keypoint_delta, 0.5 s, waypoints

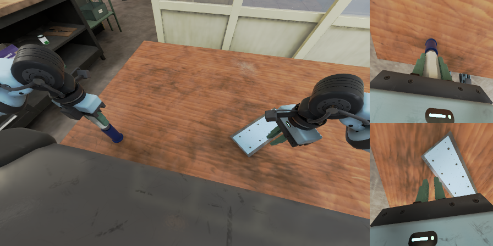R 307 395 178, 0 100 0, -15 0 99, 15. L -301 368 235, 1 100 0, 97 0 -23, 30. Base. Camera 1267, 0 85 53, 100 0 0

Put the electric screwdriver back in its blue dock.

R500500500 L499502499531500493469500508 B500500500
